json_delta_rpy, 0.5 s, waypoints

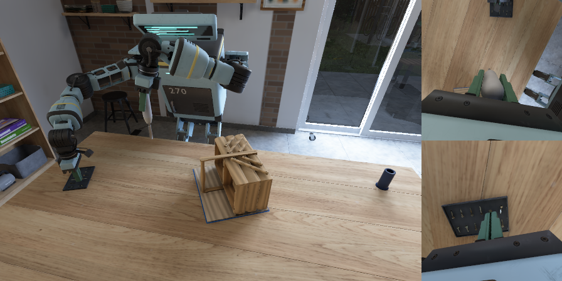R 602 -359 792, 0 0 -100, 90 45 0, 2. L 520 -31 1130, 4 -26 -97, -99 -16 0, 34. Base. Camera 1213 364 1468, -82 -18 -54, -21 98 0

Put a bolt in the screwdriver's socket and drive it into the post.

{"right": {"position": {"x": -1.1, "y": 4.7, "z": 8.3}, "rotation": {"roll": 1.4, "pitch": 0.6, "yaw": 0.0}, "grip": 0.04}, "left": {"position": {"x": -0.2, "y": 0.1, "z": 0.9}, "rotation": {"roll": -0.1, "pitch": 0.2, "yaw": -0.1}, "grip": 0.21}, "base": {"forward": 0.1, "left": 0.2, "turn_left": 0.0}}
